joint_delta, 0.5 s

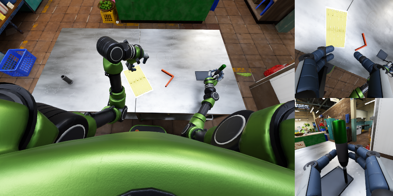R joints 36 2 80 105 -38 -17, 608 -532 886, 77 -64 3, -64 -77 -2, 23, tips 0 -24 145, 12 16 146, -12 16 146. L joints -13 16 143 29 -108 151, 475 74 1097, 30 -7 -95, 47 -85 21, 49, tips 0 34 146, 12 -32 146, -12 -33 147. Torso joints 597. Base. Camera 89 2 1577, 36 2 -93, 6 -100 0

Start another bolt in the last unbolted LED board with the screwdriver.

R499502492508500490485t500521492i500482492m500483493 L500500500500500500499t500499499i500500500m500500500 B500500500
